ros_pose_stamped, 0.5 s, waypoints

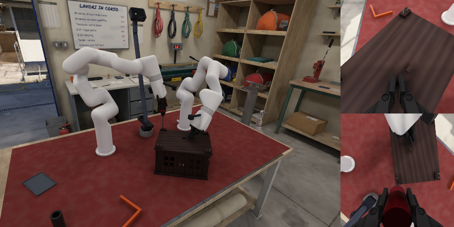R 262 -19 351, 23 22 -95, 70 -72 0, 36. L 437 78 204, 1 -60 -80, -100 0 -1, 7. Camera 1110 -556 762, -74 52 -42, 55 83 5
right_pose: {position: {x: 0.2621, y: -0.0191, z: 0.3507}, orientation: {x: -0.914, y: -0.372, z: -0.151, w: 0.061}}
right_gripper: {position: 0.0363}
left_pose: {position: {x: 0.4366, y: 0.0781, z: 0.2042}, orientation: {x: 0.671, y: -0.671, z: 0.224, w: 0.220}}
left_gripper: {position: 0.0074}

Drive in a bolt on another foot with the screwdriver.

right_pose: {position: {x: 0.2621, y: -0.0191, z: 0.3707}, orientation: {x: -0.914, y: -0.372, z: -0.148, w: 0.060}}
right_gripper: {position: 0.0267}
left_pose: {position: {x: 0.4349, y: 0.0784, z: 0.1923}, orientation: {x: 0.673, y: -0.672, z: 0.221, w: 0.218}}
left_gripper: {position: 0.0086}
